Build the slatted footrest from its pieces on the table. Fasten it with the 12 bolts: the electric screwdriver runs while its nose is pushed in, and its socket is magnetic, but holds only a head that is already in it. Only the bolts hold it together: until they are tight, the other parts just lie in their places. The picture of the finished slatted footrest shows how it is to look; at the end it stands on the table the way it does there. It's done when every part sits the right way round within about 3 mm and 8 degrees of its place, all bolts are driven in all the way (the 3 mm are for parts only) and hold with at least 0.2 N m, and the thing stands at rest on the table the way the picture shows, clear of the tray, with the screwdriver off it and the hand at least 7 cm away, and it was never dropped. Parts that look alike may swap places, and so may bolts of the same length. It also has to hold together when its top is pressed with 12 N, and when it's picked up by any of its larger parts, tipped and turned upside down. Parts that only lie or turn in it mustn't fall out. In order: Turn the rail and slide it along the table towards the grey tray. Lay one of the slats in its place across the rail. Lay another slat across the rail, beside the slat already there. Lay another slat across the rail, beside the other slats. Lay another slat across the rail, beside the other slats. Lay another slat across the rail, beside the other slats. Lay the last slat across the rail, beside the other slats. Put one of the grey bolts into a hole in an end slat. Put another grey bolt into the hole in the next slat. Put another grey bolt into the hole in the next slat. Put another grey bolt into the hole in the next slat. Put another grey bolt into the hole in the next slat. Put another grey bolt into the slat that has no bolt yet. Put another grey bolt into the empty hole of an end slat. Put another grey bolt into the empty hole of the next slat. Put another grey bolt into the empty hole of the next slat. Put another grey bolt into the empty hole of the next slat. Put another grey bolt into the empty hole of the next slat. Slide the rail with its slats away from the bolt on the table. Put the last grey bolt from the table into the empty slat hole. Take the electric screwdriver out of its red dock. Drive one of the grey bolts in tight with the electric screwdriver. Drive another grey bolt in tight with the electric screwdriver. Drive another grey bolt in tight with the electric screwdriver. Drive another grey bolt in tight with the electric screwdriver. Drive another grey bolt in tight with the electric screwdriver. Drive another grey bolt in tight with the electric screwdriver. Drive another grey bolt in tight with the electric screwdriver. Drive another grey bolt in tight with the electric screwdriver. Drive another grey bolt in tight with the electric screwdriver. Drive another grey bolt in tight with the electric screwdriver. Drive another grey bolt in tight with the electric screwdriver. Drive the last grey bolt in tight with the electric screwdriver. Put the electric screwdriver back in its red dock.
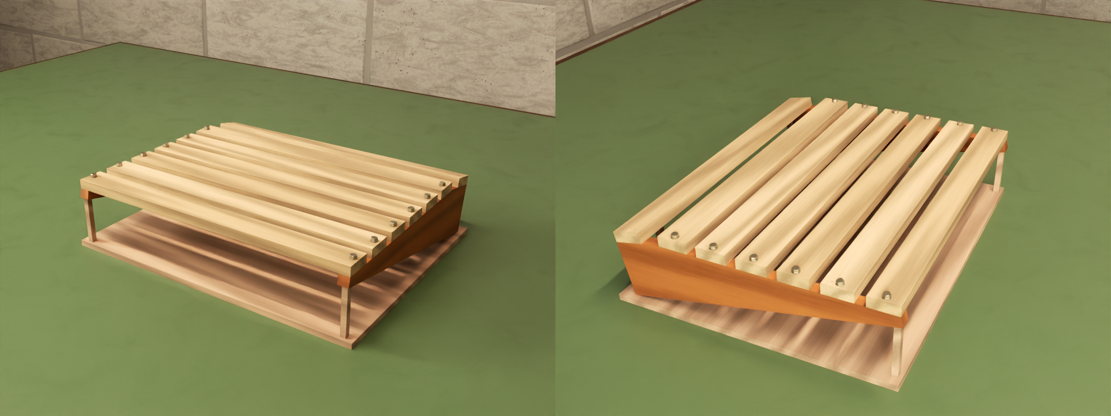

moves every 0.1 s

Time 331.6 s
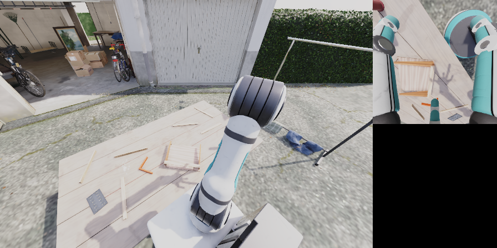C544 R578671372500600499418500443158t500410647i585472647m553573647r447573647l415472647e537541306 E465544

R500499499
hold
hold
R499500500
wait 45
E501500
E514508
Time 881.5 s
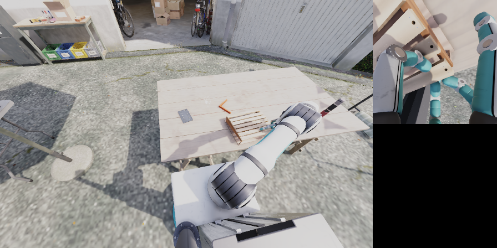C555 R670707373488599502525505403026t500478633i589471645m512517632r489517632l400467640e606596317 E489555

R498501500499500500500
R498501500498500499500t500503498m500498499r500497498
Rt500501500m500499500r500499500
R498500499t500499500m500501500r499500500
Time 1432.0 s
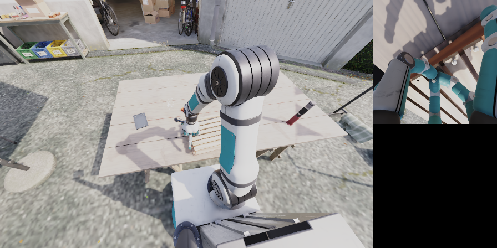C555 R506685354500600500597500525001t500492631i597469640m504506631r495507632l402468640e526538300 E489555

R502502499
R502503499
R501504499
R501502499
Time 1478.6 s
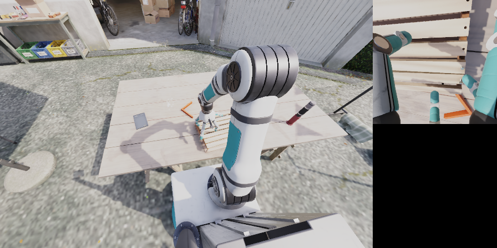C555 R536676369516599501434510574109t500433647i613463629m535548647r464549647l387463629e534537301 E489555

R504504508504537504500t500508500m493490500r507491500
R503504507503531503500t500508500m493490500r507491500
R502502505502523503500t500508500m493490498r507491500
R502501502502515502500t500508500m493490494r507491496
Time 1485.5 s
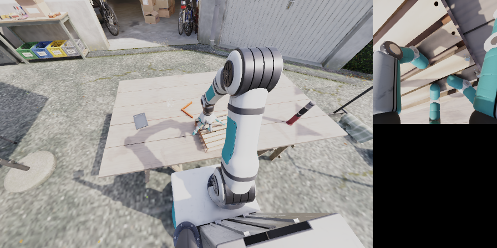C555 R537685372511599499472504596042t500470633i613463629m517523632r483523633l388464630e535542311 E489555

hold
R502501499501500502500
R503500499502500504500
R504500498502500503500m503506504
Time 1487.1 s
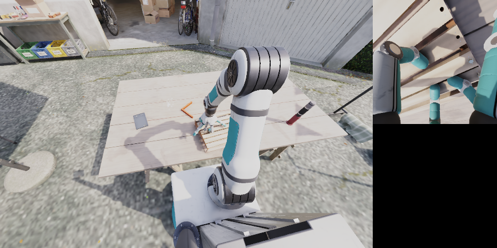C555 R538686370507600502472500596042t500471633i613463629m517524634r483523633l388464630e537541308 E489555

hold
Rm500499500
hold
hold
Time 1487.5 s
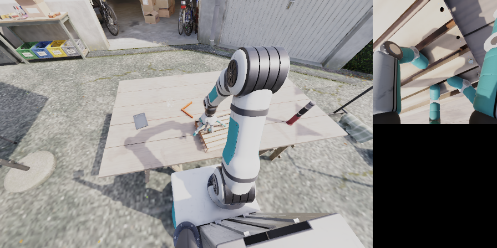C555 R538686370507600502472500596042t500471633i613463629m517523633r483523633l388464630e537541308 E489555

Rm500499500
hold
Rm500500499
hold
hold
Rm501500500
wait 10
Rm500501500
hold
hold
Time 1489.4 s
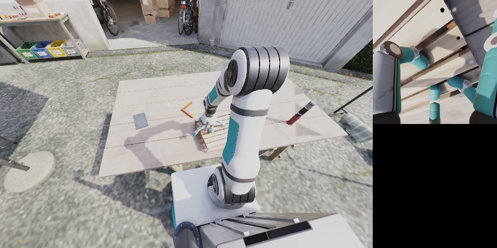C555 R538686370507600502472500596042t500471633i613463629m517524632r483523633l388464630e537541309 E489555

hold
hold
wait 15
R501499500
R500499502
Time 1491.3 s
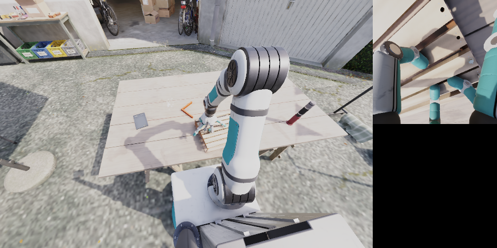C555 R538686370507600502472500596042t500471633i613463629m517524632r483523633l388464630e537541309 E489555

R500499504
R499499505
R499499505m500500501
R499499504
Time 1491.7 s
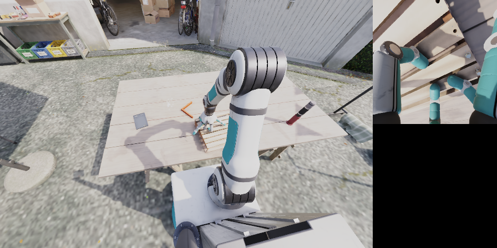C555 R537686372507600502472500596042t500471633i613463629m517524632r483523633l388464630e536542310 E489555

R500500502
R500500501
hold
R501500501
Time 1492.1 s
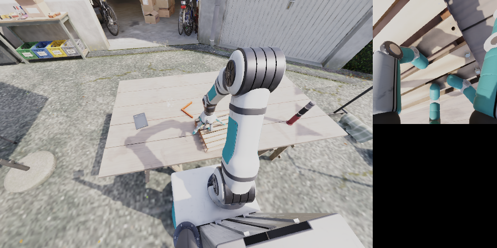C555 R537686373507600502472500596042t500471633i613463629m517523632r483523633l388464630e536542310 E489555

hold
R500500500
hold
R500500500m500502501
R501499500m501502501
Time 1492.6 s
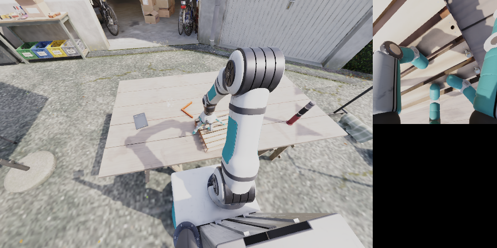C555 R537686374507600502472500596041t500471633i613463629m516522632r483523633l388464630e536542311 E489555

R501499501
Rm501502501
Rm501502501
hold
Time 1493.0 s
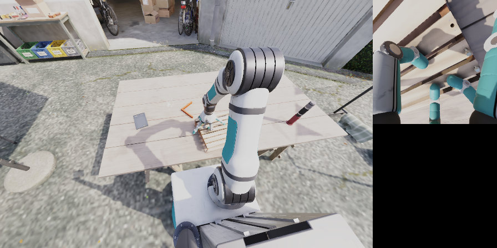C555 R537686374507600502472500596042t500471633i613463629m517523632r483523633l388464630e536542311 E489555

hold
hold
hold
hold
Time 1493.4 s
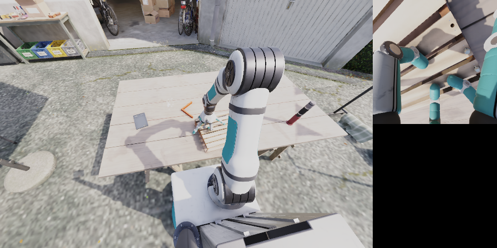C555 R537686374507600502472500596042t500471633i613463629m517523632r483523633l388464630e536542311 E489555

hold
hold
hold
hold
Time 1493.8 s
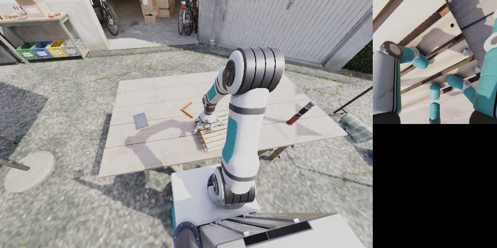C555 R537686374507600502472500596042t500471633i613463629m517524632r483523633l388464630e536542311 E489555

hold
hold
hold
hold
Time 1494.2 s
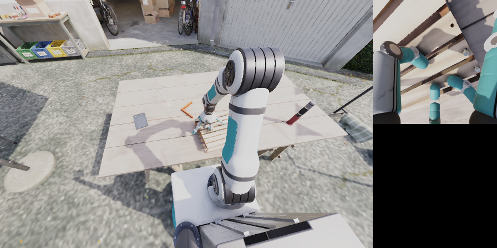C555 R537686374507600502472500596042t500471633i613463629m517524632r483523633l388464630e536542311 E489555

hold
hold
Rm501501502
hold
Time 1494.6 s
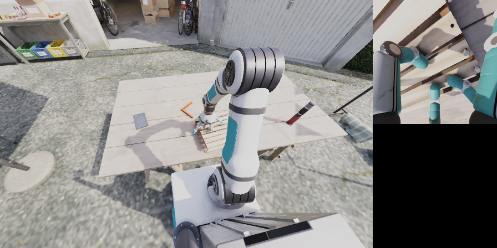C555 R537686374507600502472500596042t500471633i613463629m517524632r483523633l388464630e536542311 E489555

hold
Rm501501501
hold
hold
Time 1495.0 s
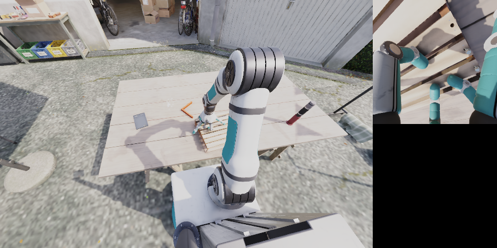C555 R537686374507600502472500596042t500471633i613463629m517524633r483523633l388464630e536542311 E489555

hold
hold
hold
hold
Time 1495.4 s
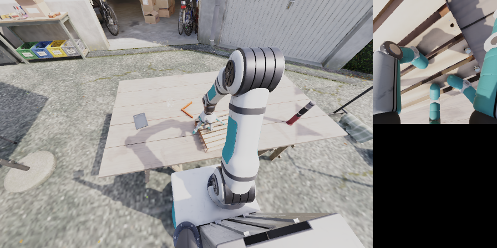C555 R537686374507600502472500596042t500471633i613463629m517524633r483523633l388464630e536542311 E489555

hold
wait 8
Rm502501500
hold
hold
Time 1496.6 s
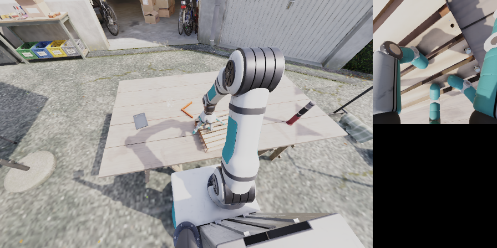C555 R537686374507600502472500596043t500471633i613463629m518524632r483523633l388464630e536542311 E489555

Rm501500501
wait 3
R500498499m500500501
R500494499
R499489499500502500500
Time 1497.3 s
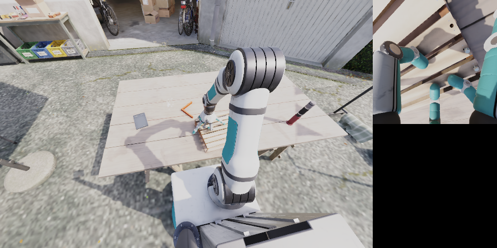C555 R537685374507600502472500596043t500471633i613463629m518524633r483523633l388464630e536542310 E489555

R498483497500505500500t500501500m499499499
R495479495501511501500t500505500m497496499r502497500
R490477493501519501500t500508500m495494499r504494500
R484479491501529501500t500510500m494492500r506492500
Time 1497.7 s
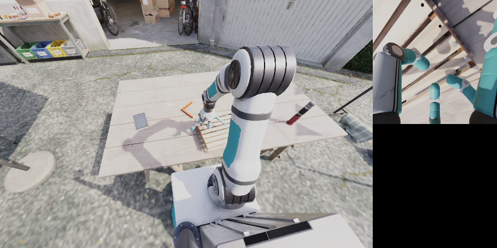C555 R534677372506600502489499599035t500475633i613463629m515521633r485521633l388464630e536538303 E489555

R480482488502538502500t500508500m495493500r505493500
R478488485502543502500t500502499i499500501m499498499r502498499l501500501
R476493483502546502500t500504497i496501503m497496497r503497497l505501504
R475498483501547502500t500505497i493502506m497496497r503496497l506502505
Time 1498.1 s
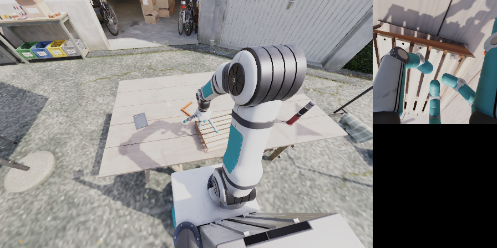C555 R525671367506600501547496588021t500482632i612464630m511515632r489515632l389464631e533535296 E489555

R475500484502547502500i494502505l506502505
R475505484502547502500t500503499i494502505l506502505
R475510484501547503500t500502499i494502505m498498499r501498499l506502505
R476516484501547503500i494502505r501498500l506502504
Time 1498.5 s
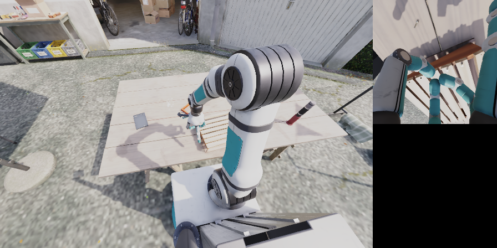C555 R513674360504600501593496537012t500487630i604466636m508511630r492511630l396466637e530535295 E489555

R476522484501547502500i494502504l506502504
R475526484501547502500t500501500m499499500r501499500l506502504
R474528484500547502500t500501500m499499500r501499500l507502504
R476526484500543502500t500501500i496501502m499499500
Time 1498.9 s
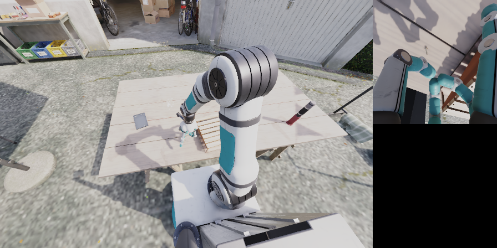C555 R502684354502600500595498470009t500488629i598468641m507510629r492510630l403468642e524538300 E489555

R479523487500538502500t500501500i495502503m499499500r501499500
R485517490500530501500t500496504i515495489m502502503r499503503l483495488
R491511492500520501500i516495488l483495488
R495505495501511501500t500497503i515495488l485495488
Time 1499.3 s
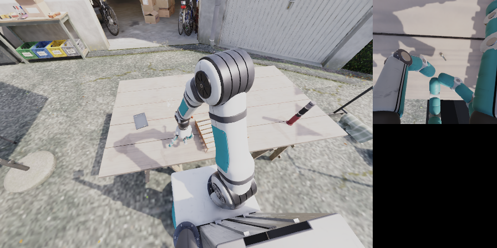C555 R495693350501600499573499431012t500486632i606465635m508511632r492511632l394466635e518542305 E489555

Rl493498494
R500500499500501500500
hold
hold
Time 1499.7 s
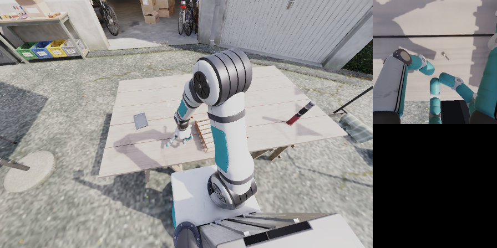C555 R494693349501600500570499428014t500485633i613463629m509512632r492512633l387464629e518542305 E489555

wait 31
Rt500499500m500501500
R504504502t500497500m501502500r498502500
R507510504
R510517507500501501500m501502500
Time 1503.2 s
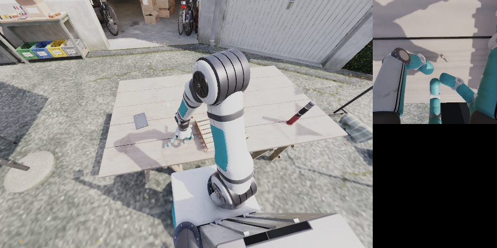C555 R495695350501600499570499429017t500483633i613463629m509513632r490514633l387464629e517543307 E489555

R511521508
R509518506
R505512503
R502506500
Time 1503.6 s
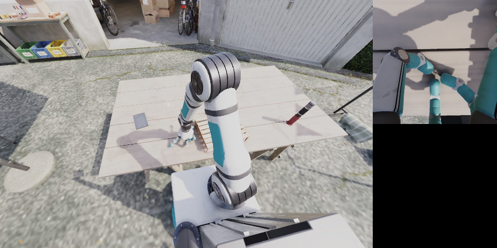C555 R499703353500600499569499428019t500482633i613463629m510514632r490514633l387464629e517548314 E489555

hold
R501499499
hold
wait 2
R501500499
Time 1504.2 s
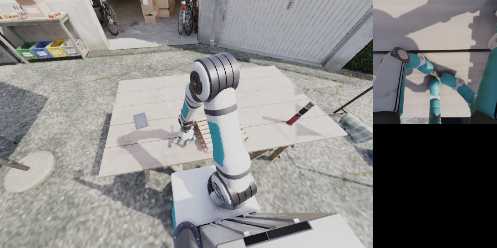C555 R499704353500600500569500428019t500482633i613463629m510514632r490514633l387464629e516548315 E489555

R501502499
R501503500
R500504500
R500503500
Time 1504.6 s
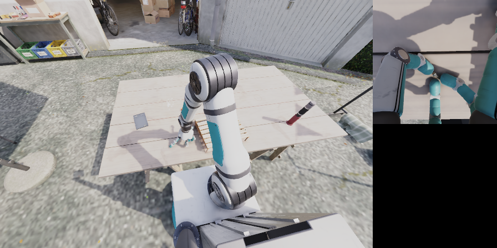C555 R498705353500600500569500428018t500483632i613463629m510514632r490514632l387464629e516549316 E489555

R501503499
Rt500502501m499498501r501498501
Rt500504501m498497501r502497501
Rm498497501r502497501
Rt500500501m500500501r500499500
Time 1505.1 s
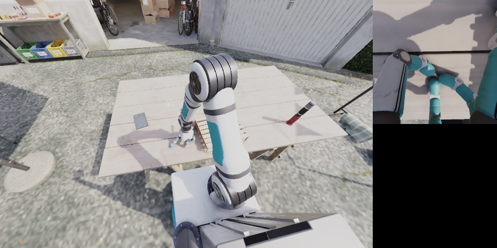C555 R498705353500600500569500428013t500486632i613463629m509512632r491512632l387464629e516549316 E489555

Rt500502499i498501502m499498499r501498499l502501502
R501503500t500504498i494502505m498497498r502497498l505502505
Rt500504498m498496498r503496498l506502505
Rt500501499i494502505m499498499r501498499l506502505
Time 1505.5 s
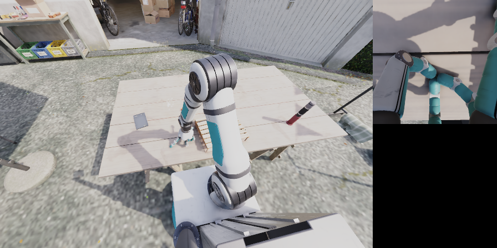C555 R499705353500600500569500428007t500489630i611464631m507510630r493509630l389464631e516549316 E489555

Rt500500501i494502505m499500501r501500501
Rl506501505
R501500499r501501501
R502498499i494501505l506501505
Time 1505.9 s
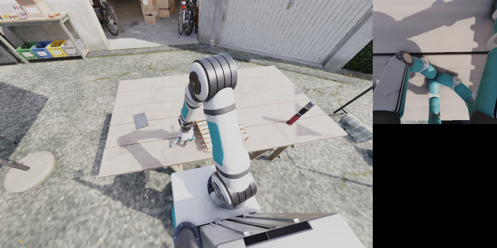C555 R498705353500600500569500428006t500490631i609465632m507509631r493508631l390465632e516549316 E489555

R502494499t500501500i494501505m499499500r502499500l505501504
R502489499i494502505l504501503
R501488498i494502504
R501492499m498499499l501500501
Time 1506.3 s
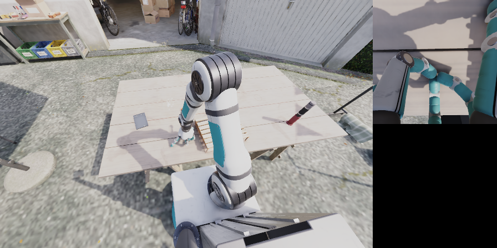C555 R499701353500600500569500428005t500490631i603467637m507508631r493508631l395466636e517547313 E489555

Rt500501499i497501502l502501502
Rl502501501
Rm498499499l499500499
Rt500501500r502499499
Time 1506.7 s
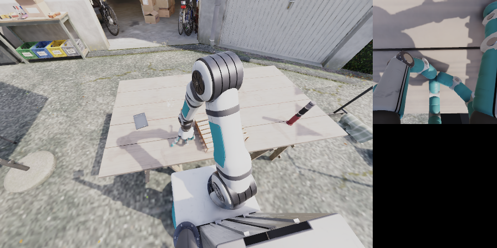C555 R499701353500600500569500428005t500491630i600467639m507508631r493508631l399467639e517546313 E489555

hold
hold
Rm497498499
hold
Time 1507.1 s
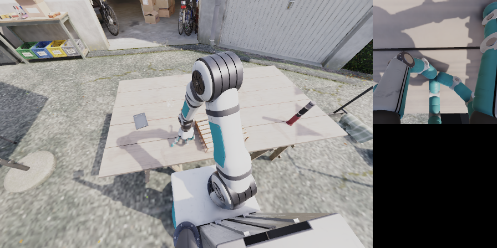C555 R499701353500600500569500428004t500491631i600468639m507508632r493508632l398467639e517546313 E489555

hold
Rr503499498
hold
Rt500501500
hold
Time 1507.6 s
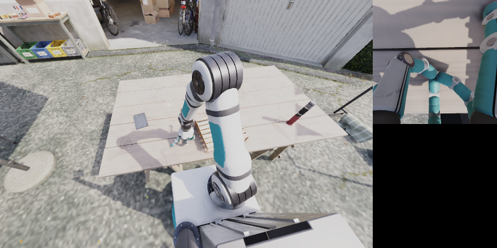C555 R499701353500600500569500428004t500491631i600468639m507508632r493508632l398467639e517546313 E489555

hold
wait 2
Rr504499498
hold
hold
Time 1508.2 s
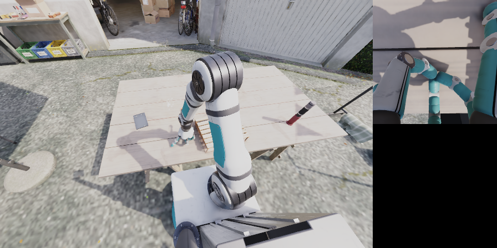C555 R499701353500600500569500428004t500491631i600468639m507508632r493508632l398467639e517546313 E489555

Rm497499498
hold
hold
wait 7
R499499500500499500500
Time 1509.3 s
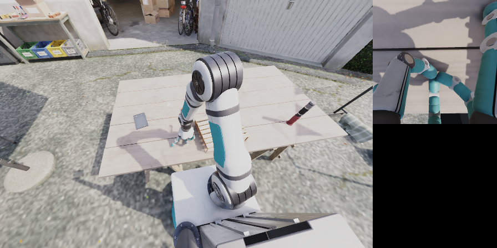C555 R499701353500600500569500428004t500491631i600468639m507508632r493507632l398467639e517546313 E489555

R493498503500497500500
R485497507500494500500m496499498
R476496512500490500500
R468495516500486500500
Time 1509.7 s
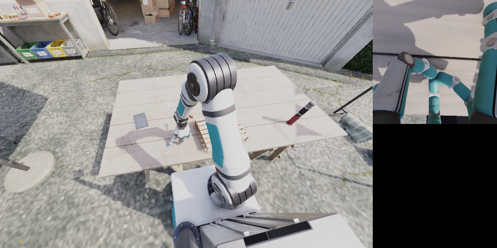C555 R492700356501600499575499434004t500491631i600468639m507508632r493507632l398467639e514548313 E489555

R460494520500482500500
R455493523500480501500r505499498
R453492525500480501500
R453491525501480501500
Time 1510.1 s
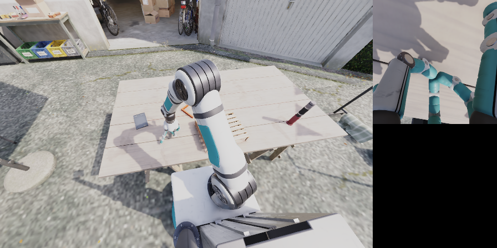C555 R474698366501600499591499458003t500491631i600468639m507508632r493507632l398467639e507553316 E489555

R452491523501480501500
R452491522500480501500
R453492523500480500500
R454493525500481500500
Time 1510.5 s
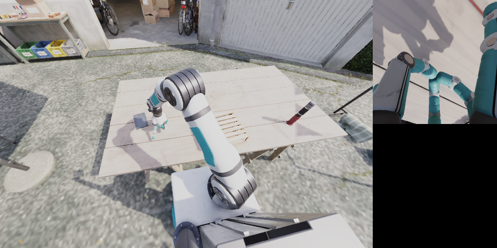C555 R451694378501600500599499490003t500491631i600468639m507508632r493507632l398467639e498560319 E489555

R454492525500481501500
R453491524500480501500
R453491524501480501500
R455492523501481501500r505500498
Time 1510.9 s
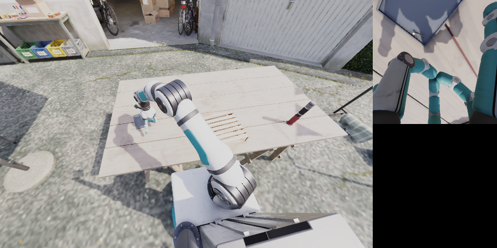C555 R431691389501600500598499519003t500491631i600468639m507508632r493507632l398467639e489573323 E489555

R460493521501483501500
R468494517500486501500
R478494511500490501500m496498497
R487495507501494501500
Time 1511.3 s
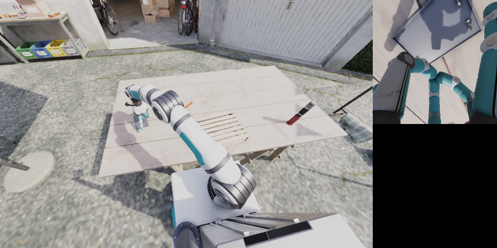C555 R419689395501600499593500537003t500491631i600468639m507508632r493507632l398467639e483586326 E489555

R495497503
hold
R501499499500500500500
hold
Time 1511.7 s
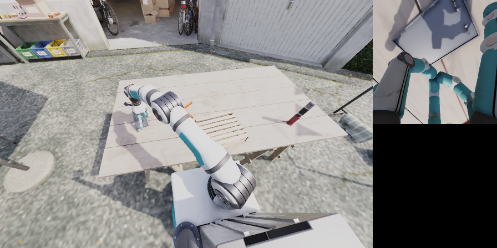C555 R418688396500600500593500538003t500491631i600468639m507508632r493507632l398467639e483588326 E489555

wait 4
Rm495498497
Rt500500501
hold
hold
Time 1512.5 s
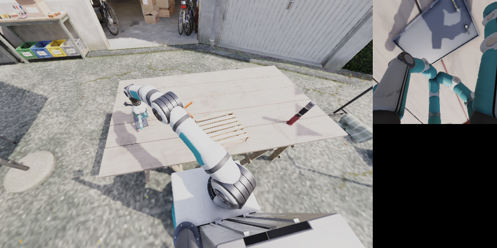C555 R418689396500600500593500538003t500491632i600468639m507508632r493507632l398467639e483588326 E489555

hold
Rt500500499
hold
R500499501499500503500
